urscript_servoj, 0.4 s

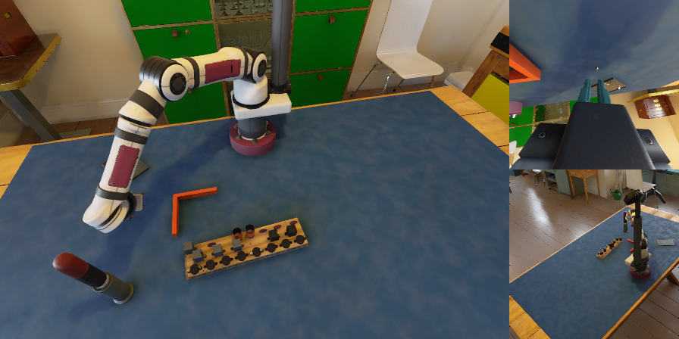R joints 43 66 67 -64 96 -49, 210 -382 47, -69 -14 -71, -2 -98 22, 12. Camera 654 -95 614, -63 9 -77, 18 98 -3
servoj([0.7451, 1.1474, 1.1625, -1.1214, 1.6688, -0.8477])
rq_move(217)

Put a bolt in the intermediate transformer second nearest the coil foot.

servoj([0.6672, 1.2371, 1.1213, -1.3071, 1.7686, -1.0106])
